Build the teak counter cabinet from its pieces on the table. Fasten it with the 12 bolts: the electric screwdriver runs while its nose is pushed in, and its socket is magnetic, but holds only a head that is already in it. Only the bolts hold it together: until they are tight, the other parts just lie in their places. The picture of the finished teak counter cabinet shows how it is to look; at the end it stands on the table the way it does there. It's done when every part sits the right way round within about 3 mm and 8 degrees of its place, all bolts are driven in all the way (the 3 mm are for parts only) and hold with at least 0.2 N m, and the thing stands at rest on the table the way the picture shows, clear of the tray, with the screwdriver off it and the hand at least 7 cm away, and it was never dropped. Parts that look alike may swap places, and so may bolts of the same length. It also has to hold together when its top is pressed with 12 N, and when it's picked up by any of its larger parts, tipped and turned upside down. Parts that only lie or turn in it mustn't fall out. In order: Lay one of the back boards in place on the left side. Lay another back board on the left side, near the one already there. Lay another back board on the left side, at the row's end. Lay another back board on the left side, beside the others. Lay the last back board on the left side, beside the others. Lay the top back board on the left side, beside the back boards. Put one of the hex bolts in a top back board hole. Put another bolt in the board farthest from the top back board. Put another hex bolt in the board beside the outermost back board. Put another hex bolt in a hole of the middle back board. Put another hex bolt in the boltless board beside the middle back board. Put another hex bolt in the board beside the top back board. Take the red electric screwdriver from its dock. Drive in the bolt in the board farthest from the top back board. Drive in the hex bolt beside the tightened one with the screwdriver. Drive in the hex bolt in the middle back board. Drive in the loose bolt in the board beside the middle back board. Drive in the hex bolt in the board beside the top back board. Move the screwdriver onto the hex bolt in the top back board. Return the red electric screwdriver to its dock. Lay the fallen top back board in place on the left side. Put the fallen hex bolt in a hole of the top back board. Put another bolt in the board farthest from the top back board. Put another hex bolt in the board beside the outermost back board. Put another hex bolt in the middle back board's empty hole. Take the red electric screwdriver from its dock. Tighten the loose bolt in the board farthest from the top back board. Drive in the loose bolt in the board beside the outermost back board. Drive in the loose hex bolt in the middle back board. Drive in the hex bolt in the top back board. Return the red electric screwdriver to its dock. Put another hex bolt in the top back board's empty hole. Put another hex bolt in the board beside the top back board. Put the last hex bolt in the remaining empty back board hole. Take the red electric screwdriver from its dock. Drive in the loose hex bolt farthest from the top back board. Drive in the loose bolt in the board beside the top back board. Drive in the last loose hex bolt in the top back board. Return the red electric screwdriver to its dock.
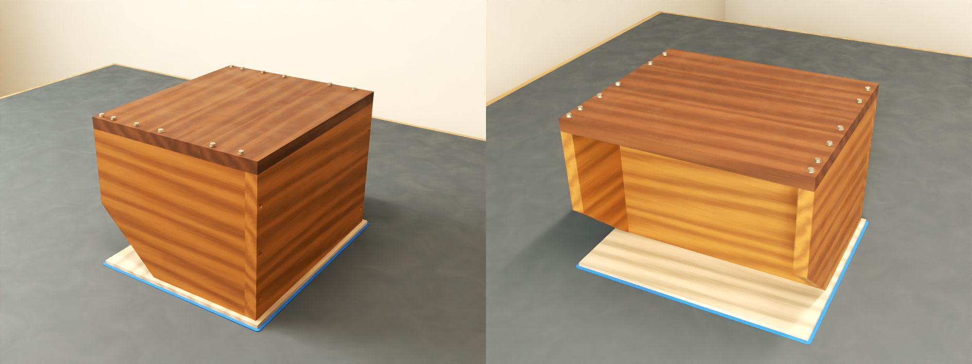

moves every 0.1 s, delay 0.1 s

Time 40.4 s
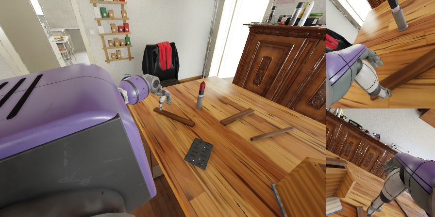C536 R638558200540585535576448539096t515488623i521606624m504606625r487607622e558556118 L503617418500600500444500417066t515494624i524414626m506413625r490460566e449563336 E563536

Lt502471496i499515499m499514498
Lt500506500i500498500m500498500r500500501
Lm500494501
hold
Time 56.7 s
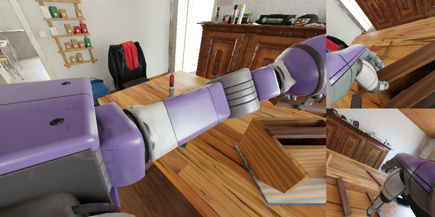C536 R638558200540585535576448539096t515488623i521606624m504606625r487607622e557556118 L612561340500600500491500400030t516476624i525431626m507431625r490456555e537537311 E563536

hold
hold
hold
hold
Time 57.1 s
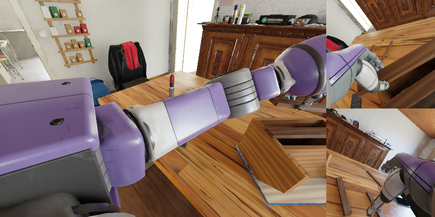C536 R638558200540585535576448539096t515488623i521606624m504606625r487607622e558556118 L612561340501600500491500400030t517476624i523431625m506431625r490456555e537537311 E563536

Lt503463485
hold
E492499
E469495
E437490
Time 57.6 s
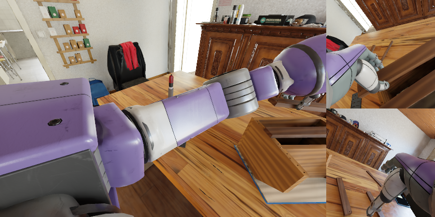C536 R639558202539585535575448541096t515488623i521606624m504606625r487607622e560557119 L610561342501600500493500400030t517476624i523431625m506432625r490456555e536537312 E562536

Lt502463485 E404484
E382480
E373479
Lm499518493 E382480
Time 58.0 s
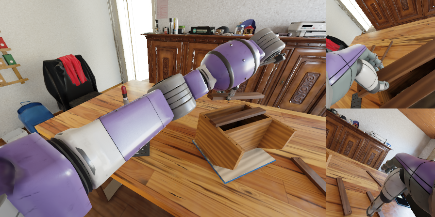C532 R637559259522585548553448567096t515488623i521606624m504606625r487607622e598558151 L555562376501600500533500406030t516476624i523431625m506431625r490456555e499538319 E538532

Li499520494 E407484
E441490
hold
hold
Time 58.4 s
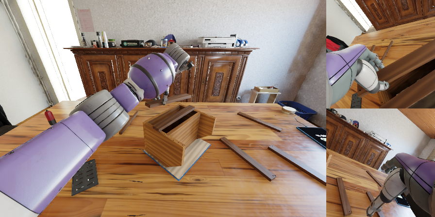C529 R615561308502585553524448582096t515488623i521606624m504606625r487607622e619560193 L495564385501600500566500425030t516476624i524431626m506431625r490456555e465540311 E516528

hold
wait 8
Lt502463485
hold
hold
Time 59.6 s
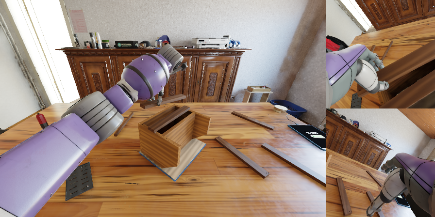C528 R613561310501585553522448583096t515488623i521606624m504606625r487607622e620560195 L491564385501600500568500426030t515476624i524431626m506431625r490456555e463540310 E515528

hold
Lt504463485
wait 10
Li497520493
hold
hold
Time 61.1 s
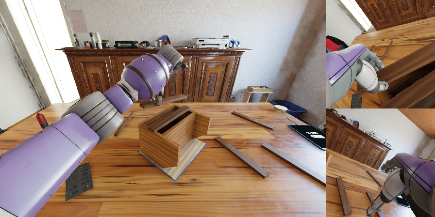C528 R613561310501585553522448583096t515488623i521606624m504606625r487607622e620560195 L491564385501600500568500426030t515476624i524431626m506431625r490456555e463540310 E515528

hold
Lt505463485
hold
hold
hold
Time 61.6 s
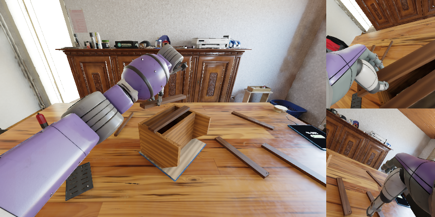C528 R613561310501585553522448583096t515488623i521606624m504606625r487607622e620560195 L491564385501600500568500426030t515476624i523431626m506431625r490456555e463540310 E515528

Lt503463485
hold
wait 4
L500501500
L499504500501500499500
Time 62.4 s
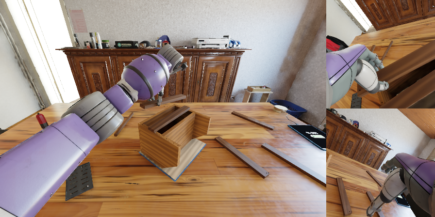C528 R613561310501585553522448583096t515488623i521606624m504606625r487607622e620560195 L491564385501600500568500426030t515476624i523431626m506431625r490456555e463540310 E515528

L497510501502500498500
L495518501503500497500
L494525501504501496500
L493528502504501496500
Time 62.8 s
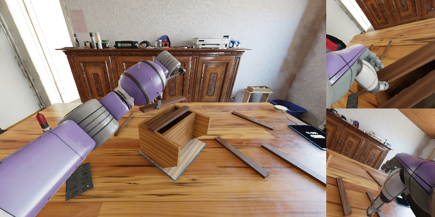C528 R613561310501585553522448583096t515488623i521606624m504606625r487607622e620560195 L490570385504600504568500426030t515476624i523431626m506431625r490456555e459545310 E515528

L494527501504500496500
L496522500503500497500
L498517500502501498500
L499511500
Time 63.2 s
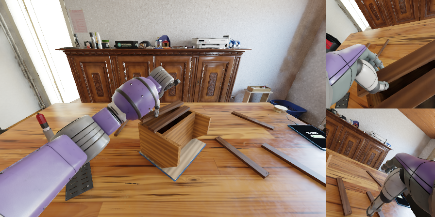C528 R613561310501585553522448583096t515488623i521606624m504606625r487607622e620560195 L488580386509599509567501426030t515476624i523431626m506431625r490456555e452555309 E515528

L500507500
hold
hold
hold
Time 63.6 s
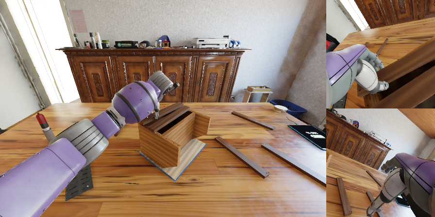C528 R613561310501585553522448583096t515488623i521606624m504606625r487607622e620560195 L488583386509599509567501425030t515476624i523431626m506431625r490456555e451557309 E515528

hold
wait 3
Lt503463485
hold
hold
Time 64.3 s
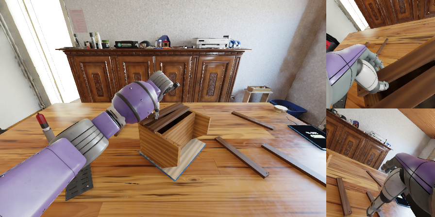C528 R613561310501585553522448583096t515488623i521606624m504606625r487607622e620560195 L488583386509599509567501425030t515476624i523431626m506431625r490456555e451557309 E515528

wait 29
L501500500
L502500499500501500500
L503500499
L502501499
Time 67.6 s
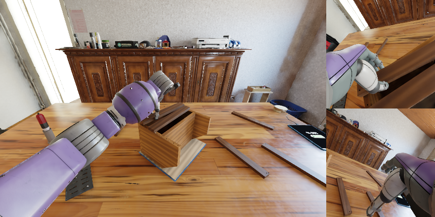C528 R613561310501585553522448583096t515488623i521606624m504606625r487607622e620560195 L488583386509599509566501425030t515476624i523431626m506431625r490456555e451557309 E515528

L502502499500500501500
L501503499
L501503500
L500502500499501500500
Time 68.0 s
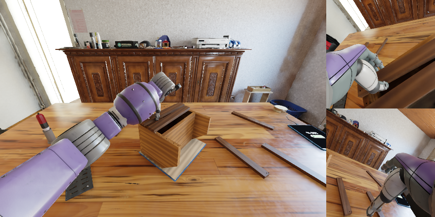C528 R613561310501585553522448583096t515488623i521606624m504606625r487607622e620560195 L489584385508599509566501425030t515476624i523431626m505431625r490456555e452557309 E515528

L500502500
L500501500500500500500
hold
hold
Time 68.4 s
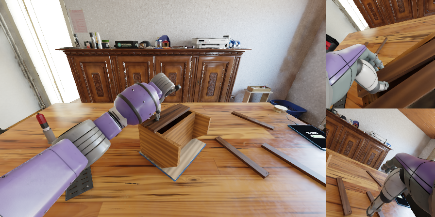C528 R613561310501585553522448583096t515488623i521606624m504606625r487607622e620560196 L489585385508599508566501425030t515476624i523431626m505431625r490456555e452558309 E515528

hold
Lt502463485
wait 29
Lt501463485
hold
hold
Lt501469489i499518495m500515494
Lt500486497i499508498m500507498
Lt500501500i500499500m500500501
Lt500501500m500499500
Lt500501500i500498500m500498500
Lt500501500i500498500m500498500
Lt500504500i500496500m500496500
Lm500496500r500502504
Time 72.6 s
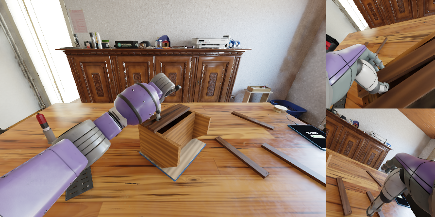C528 R613561310501585553522448583096t515488623i521606624m504606625r487607622e620560196 L489585385508599508566501425036t515479625i523428626m506429626r490456555e452558309 E515528

Lt500501500i500499500m500498500r500501505
Lr500501505
Lt500498500r500501506
hold
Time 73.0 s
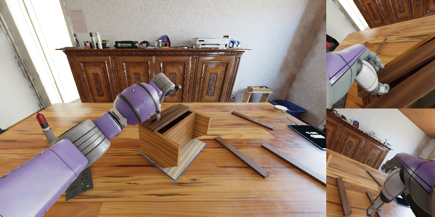C528 R613561310501585553522448583096t515488623i521606624m504606625r487607622e620560196 L489585385508599508566501425041t515482625i523426626m506426626r490458560e452558309 E515528

Lr500501504
L501499499r500501502
hold
hold
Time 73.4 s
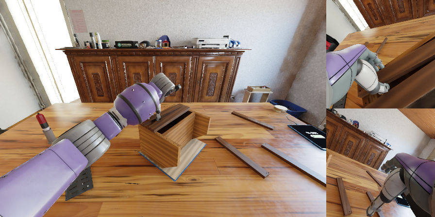C528 R613561310501585553522448583096t515488623i521606624m504606625r487607622e620560196 L489585385508599508566501425040t515480625i523426626m506426626r490459565e452558309 E515528

L501500500
hold
hold
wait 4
L500500500499500500500t500502500i500498500m501498500
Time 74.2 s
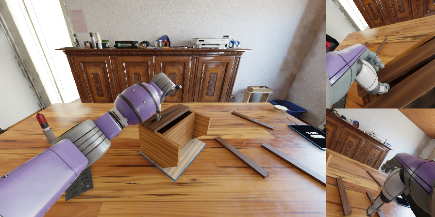C528 R613561310501585553522448583096t515488623i521606624m504606625r487607622e620560196 L489585385508599508566501425040t515480625i523426626m506426626r490460566e452558309 E515528

L499499501497499499500
L499498501495498498500
L499498501491496496500
L498497501488495494500
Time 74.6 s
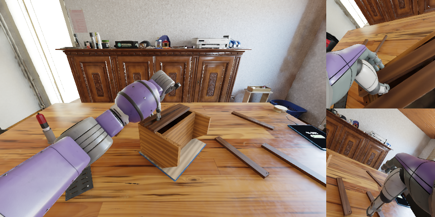C528 R613561310501585553522448583096t515488623i521606624m504606625r487607622e620560196 L489584385510599502567495426043t515482625i523424626m507424626r490460566e454556309 E515528

L498497501487495493500
L498498501488496494500
L500498500491497496500
L503498498494498497500
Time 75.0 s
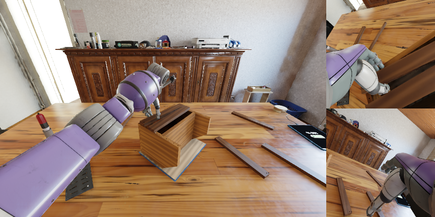C528 R613561310501585553522448583096t515488623i521606624m504606625r487607622e620560195 L489583385520597484571475434043t515482625i523424626m507424626r490460566e461547310 E515528

L505499496497499498500
L506500495
L506501494
L506500494
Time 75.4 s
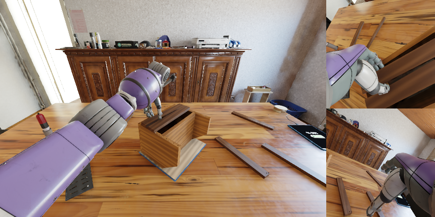C528 R613561310501585553522448583096t515488623i521606624m504606625r487607622e620560196 L491583383522596481571471436043t515482625i523424626m507423626r490460566e464545310 E515528

L506500495
L504500497
L503500498
L502500498
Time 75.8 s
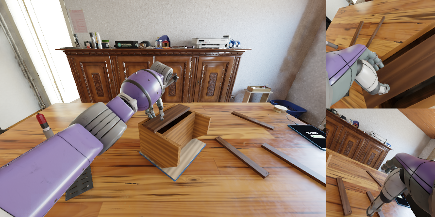C528 R613561310501585553522448583096t515488623i521606624m504606625r487607622e620560196 L493583381522596481571471436044t515482625i523423626m507423626r490460566e464546310 E515528

Lm500502499
L500499500i500502499
L498496502i500503499m499503499
L497490503m499503499
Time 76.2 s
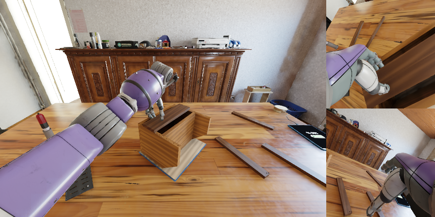C528 R613561310501585553522448583096t515488623i521606624m504606625r487607622e620560195 L493583381522596481571471436044t515482625i524423625m507423625r490460566e464547310 E515528

L497479503
L498471502m500500501
L499473501i500499501m500499501
L500481500
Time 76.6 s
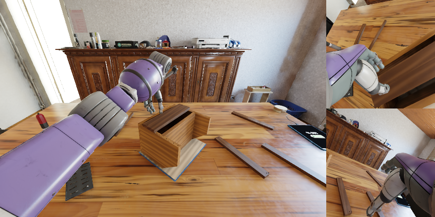C528 R613561310501585553522448583096t515488623i521606624m504606625r487607622e620560196 L492573382522596481571471436042t515482625i523425625m506425625r490460566e466540310 E515528

L500491500
L500497500
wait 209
E492503
E470510
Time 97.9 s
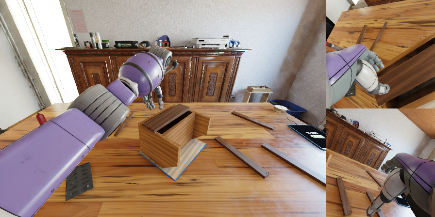C528 R613561310501585553522448583096t515488623i521606624m504606625r487607622e620560196 L492569382522596481571471436043t515482625i524424626m506424626r490460566e467536310 E515528

E438522
E405534
E379543
E366548
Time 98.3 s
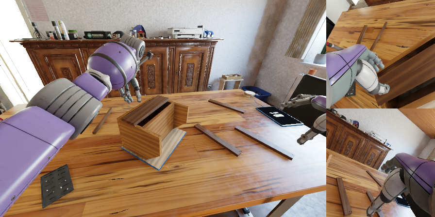C533 R593559333489585552503448586096t515488623i521606624m504606625r487607622e624558222 L459567377526596486583471453043t515482625i524424626m506424626r490460566e450534301 E502532

E365548
E379543
E406533
E442521
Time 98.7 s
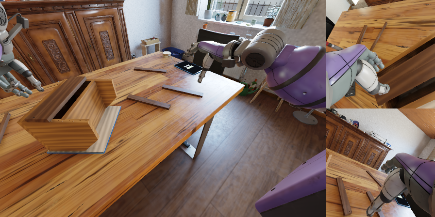C544 R520555367463585538456448574096t515488623i521606624m504606625r487607622e607553291 L384563331529596502595471506043t515482625i524424626m506424626r490460566e418530263 E470544

hold
hold
hold
hold
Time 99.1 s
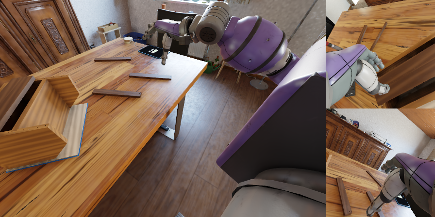C549 R492553369456585530443448563096t515488623i521606624m504606625r487607622e592552312 L366561307528596508592471525043t515482625i524424626m506424626r490460566e413528246 E458548

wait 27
B501498498
B504493493
B507487486
L501500502 B510480480
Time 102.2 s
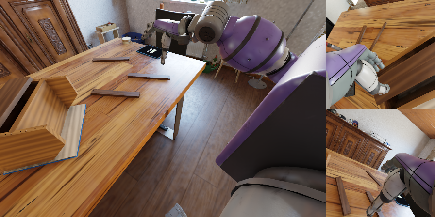C549 R492553369456585530442448563096t515488623i521606624m504606625r487607622e592552313 L366561307528596508592471525043t515482625i524424626m506424626r490460566e413528247 E458548

B514474474
B516470470
B516467467
B517466466
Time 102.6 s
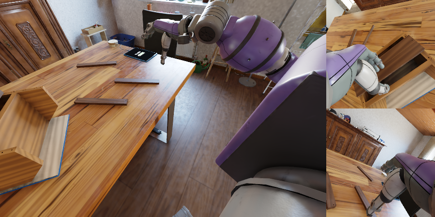C549 R492553369456585530443448563096t515488623i521606624m504606625r487607622e592552312 L366561307528596508592471525043t515482625i524424626m506424626r490460566e413528246 E458548

B517466465
B517467467
B515470469
B513475474
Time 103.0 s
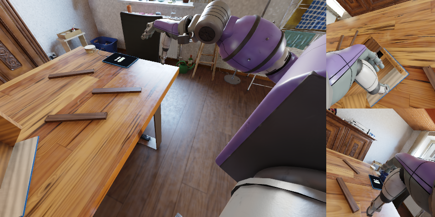C549 R492553369456585530443448563096t515488623i521606624m504606625r487607622e592552312 L366561307528596508592471525043t515482625i524424626m506424626r490460566e413528246 E458548

B510480479
B508486485
B504493493
hold
